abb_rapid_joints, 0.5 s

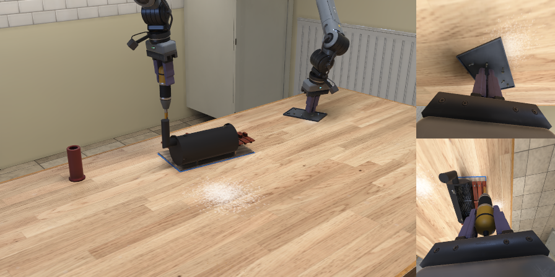R joints 66 83 -117 126 -43 -23 30, 220 -352 247, 0 12 -99, -100 0 0, 35. L joints 30 33 -76 64 -61 -31 -88, 294 277 31, -24 8 -97, -30 -95 0, 8. Torso joints 666. Base. Camera 1435 -1183 647, -71 59 -38, 64 77 -1
T_ROB_R: MoveAbsJ [66.2,82.9,-117.1,125.7,-43.0,-23.4,29.8], vmax, fine, tool0;
T_ROB_R: g_MoveTo 35.4;
T_ROB_L: MoveAbsJ [29.6,33.0,-75.8,63.6,-60.5,-31.1,-88.3], vmax, fine, tool0;
T_ROB_L: g_MoveTo 7.5;
Set_torso [665.5];
Set_base [0.0,0.0,0.0];

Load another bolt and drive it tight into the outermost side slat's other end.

T_ROB_R: MoveAbsJ [65.4,82.0,-117.3,124.4,-41.8,-23.3,29.2], vmax, fine, tool0;
T_ROB_R: g_MoveTo 0.0;
T_ROB_L: MoveAbsJ [29.6,33.0,-75.8,63.6,-60.5,-31.2,-88.3], vmax, fine, tool0;
T_ROB_L: g_MoveTo 8.8;
Set_base [0.0,0.1,0.0];
